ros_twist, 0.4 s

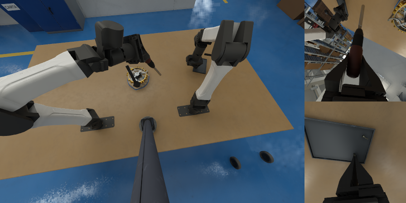R 372 -419 16, -1 0 -100, -100 7 1, 1. L 276 -34 259, 65 -66 -39, 50 75 -43, 34. Camera -103 -9 621, 38 -6 -92, -15 -99 0

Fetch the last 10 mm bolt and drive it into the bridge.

right_twist: {linear: {x: -0.023, y: 0.032, z: 0.062}, angular: {x: 0.11, y: 0.03, z: -0.36}}
right_gripper: {position: 0.000}
left_twist: {linear: {x: 0.000, y: 0.000, z: 0.000}, angular: {x: 0.00, y: 0.00, z: 0.00}}
left_gripper: {position: 0.024}
